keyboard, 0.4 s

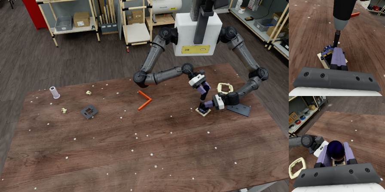R 363 852 791, 59 42 -69, -76 0 -65, 37. L 407 1009 797, -94 34 -2, -2 1 100, 0. Base. Camera 1824, -2 75 66, 100 2 0

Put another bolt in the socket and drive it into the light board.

R> f6 w1 x36 L> f1
